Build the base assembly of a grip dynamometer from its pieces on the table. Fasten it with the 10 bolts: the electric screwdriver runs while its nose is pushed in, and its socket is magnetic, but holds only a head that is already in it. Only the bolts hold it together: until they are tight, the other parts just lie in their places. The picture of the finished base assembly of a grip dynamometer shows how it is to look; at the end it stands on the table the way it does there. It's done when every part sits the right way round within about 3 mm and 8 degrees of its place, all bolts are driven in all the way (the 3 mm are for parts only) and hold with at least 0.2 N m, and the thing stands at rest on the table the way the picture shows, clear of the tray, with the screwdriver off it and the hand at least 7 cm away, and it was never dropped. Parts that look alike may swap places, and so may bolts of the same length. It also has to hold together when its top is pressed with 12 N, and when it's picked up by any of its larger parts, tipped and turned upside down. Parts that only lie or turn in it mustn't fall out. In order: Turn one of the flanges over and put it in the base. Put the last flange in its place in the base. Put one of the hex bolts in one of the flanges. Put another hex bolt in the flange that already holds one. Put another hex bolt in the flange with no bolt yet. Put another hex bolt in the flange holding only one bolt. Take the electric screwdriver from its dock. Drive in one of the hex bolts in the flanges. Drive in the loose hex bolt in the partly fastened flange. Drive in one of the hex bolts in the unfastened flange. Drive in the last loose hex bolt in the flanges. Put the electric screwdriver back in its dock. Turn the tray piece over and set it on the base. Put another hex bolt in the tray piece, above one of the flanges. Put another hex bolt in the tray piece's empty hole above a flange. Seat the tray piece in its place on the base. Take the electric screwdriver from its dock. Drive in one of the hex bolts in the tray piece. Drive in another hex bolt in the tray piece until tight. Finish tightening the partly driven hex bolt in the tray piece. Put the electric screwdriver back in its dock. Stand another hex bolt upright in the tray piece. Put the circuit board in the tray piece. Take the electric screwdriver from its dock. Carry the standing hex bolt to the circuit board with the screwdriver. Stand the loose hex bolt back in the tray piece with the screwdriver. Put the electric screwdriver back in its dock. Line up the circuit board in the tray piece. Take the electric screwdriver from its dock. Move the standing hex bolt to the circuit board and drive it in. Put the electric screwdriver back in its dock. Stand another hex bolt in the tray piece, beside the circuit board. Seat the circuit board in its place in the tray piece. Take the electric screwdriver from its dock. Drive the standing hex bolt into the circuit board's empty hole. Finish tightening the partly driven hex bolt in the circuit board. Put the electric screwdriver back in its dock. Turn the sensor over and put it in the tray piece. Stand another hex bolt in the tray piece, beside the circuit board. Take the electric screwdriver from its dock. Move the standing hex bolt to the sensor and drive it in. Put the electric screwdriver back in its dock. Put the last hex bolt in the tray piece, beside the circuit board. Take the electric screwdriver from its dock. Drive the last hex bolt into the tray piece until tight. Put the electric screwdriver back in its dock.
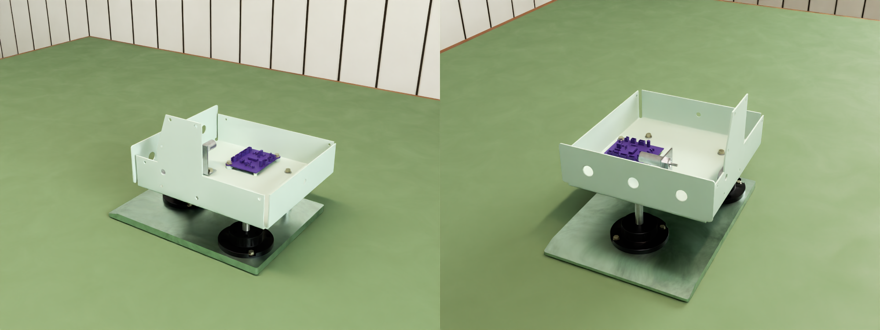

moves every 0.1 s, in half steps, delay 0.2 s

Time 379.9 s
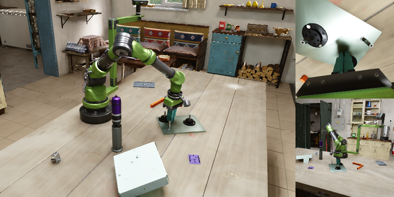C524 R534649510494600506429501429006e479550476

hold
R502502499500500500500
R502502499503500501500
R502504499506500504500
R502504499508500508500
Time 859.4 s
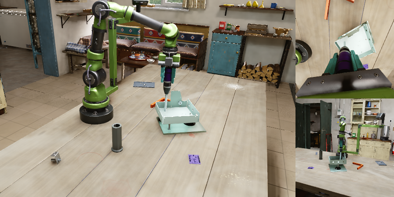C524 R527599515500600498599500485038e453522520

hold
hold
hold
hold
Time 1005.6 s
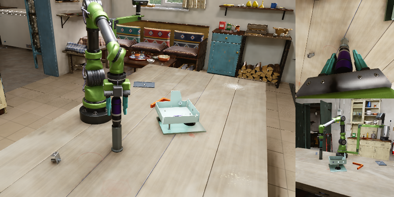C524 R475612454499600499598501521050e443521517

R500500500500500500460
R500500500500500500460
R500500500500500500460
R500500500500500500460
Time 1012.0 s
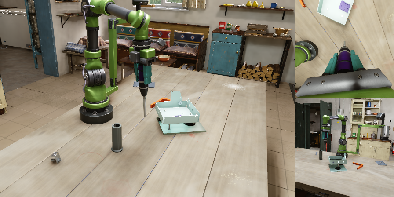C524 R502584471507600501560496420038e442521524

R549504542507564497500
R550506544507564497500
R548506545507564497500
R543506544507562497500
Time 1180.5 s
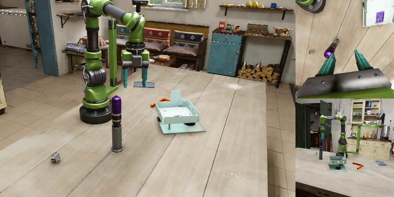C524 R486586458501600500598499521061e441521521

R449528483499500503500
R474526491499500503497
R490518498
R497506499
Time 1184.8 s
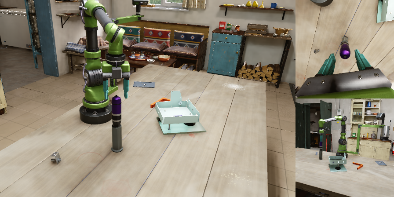C524 R474598454500600499598500521065e440521521

R502558499
R503552501499500498483
R503542501
R500528500
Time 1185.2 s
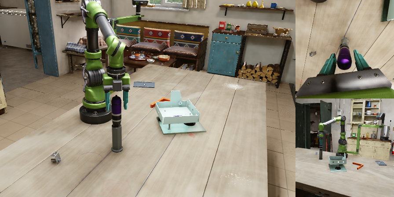C524 R475608454500600500598500521048e442521518

hold
R500504500
R500500500500500500460
R500500500500500500460
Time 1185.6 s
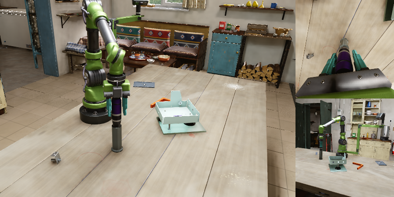C524 R475612454500600499598500521048e443521517

R503500501500500500490
R504500500500500500490
R503500501500500500490
hold
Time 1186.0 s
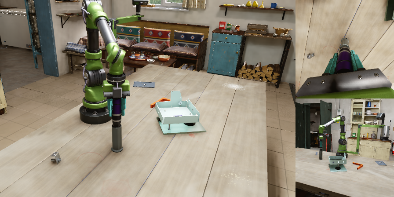C524 R475612454499600499598501521037e443521517

hold
R503500501501500497500
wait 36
R503494501
R503474501
R503452503
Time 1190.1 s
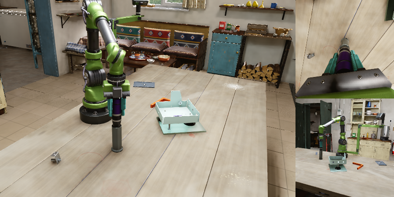C524 R475612454499600499598501521037e443521517

R500432500
R499422498
R499418498
R501418497
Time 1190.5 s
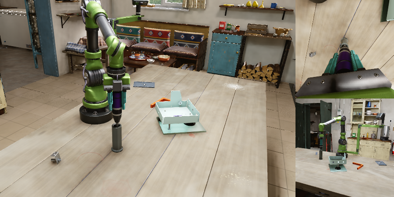C524 R475599454500600499598500521037e440521521

R504418498500506500500
R513426505500516500500
R532452514501536497500
R547482523500554496500
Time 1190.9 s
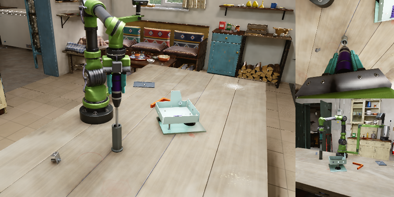C524 R475584454500600499598500517037e439521523

R554502529502562495500
R555508531502564495500
R553508532503564497500
R554506533505564496500
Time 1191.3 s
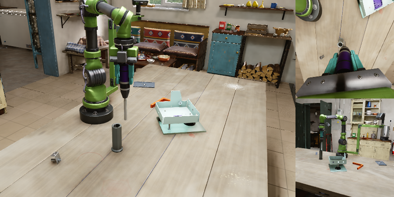C524 R485581459503600500598497479037e439521523

R553504538505564496500
R553504538505564496500
R552506539505564496500
R552506539507564495500
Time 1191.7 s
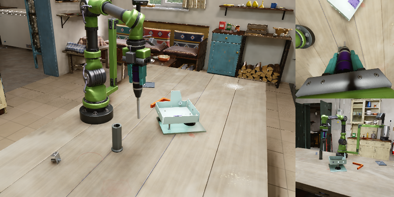C524 R497583466506600500577496437037e440521523

R551506541507564497500
R551506541507564497500
R549506542507564497500
R548506545507564497500
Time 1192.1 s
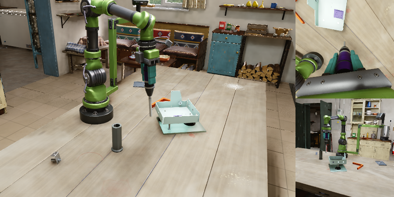C524 R508585475509600501540498409037e442521522

R545508548507564497500
R542510547507562497500
R538512542509556496500
R530514535507544497500
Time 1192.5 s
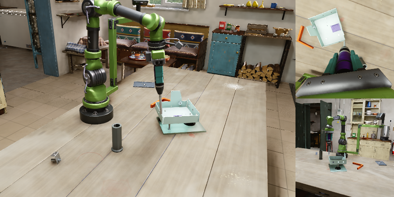C524 R519587486513599501490503401037e443521522

R520522522504526498500
R513522510
R504512500
hold
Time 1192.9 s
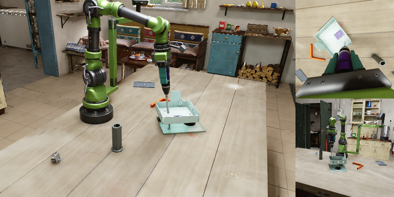C524 R524592491515599502469506405037e445521521

hold
R500498500
hold
hold
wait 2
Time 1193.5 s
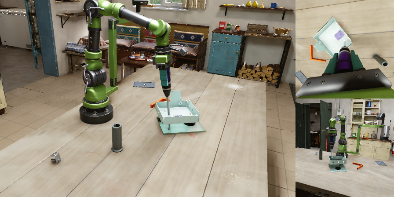C524 R524592491515599502469506405037e445521521

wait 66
R500502500
R502510499502500499500
R502516499
R502516499
R503512501
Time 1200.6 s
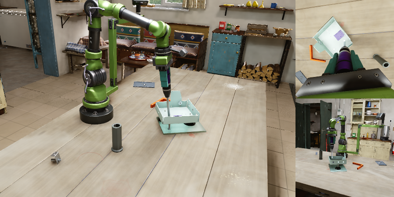C524 R524595491515599503469507405037e446521520

R503508501
R503504501
R500502500
R500500500
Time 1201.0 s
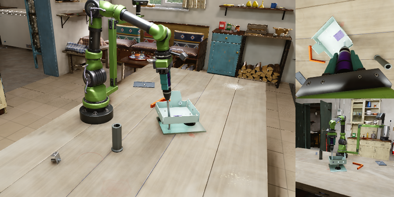C524 R525597491515599503469507405037e447521520

R500500500
R503500501
R504498500
R504498500
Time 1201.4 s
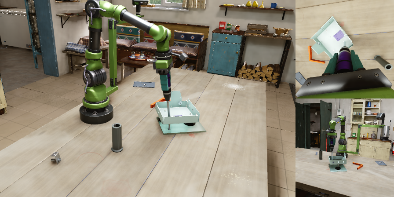C524 R525598491515599503469507405037e447521519

R504498500
R505498502
R507498501498500501500
R512498502499500503500
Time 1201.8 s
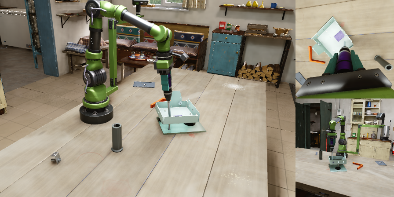C524 R526597491514599502469507405037e448521519

R516498502499500507500
R517498504498500510500
R517500504497500508500
R516500502498500510500e523506477
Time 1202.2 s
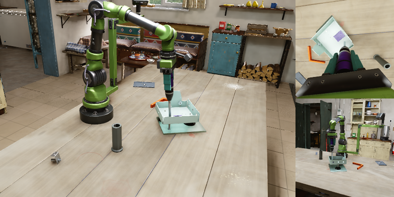C524 R529597492507600501469503405037e452522516

R516502502498500510500
R513502501499502507500
hold
hold
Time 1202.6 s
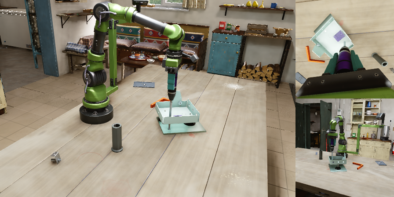C524 R531597492500600500468500405037e458523511

hold
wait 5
R500500500
R500498500501498497500
R500498500501486497500
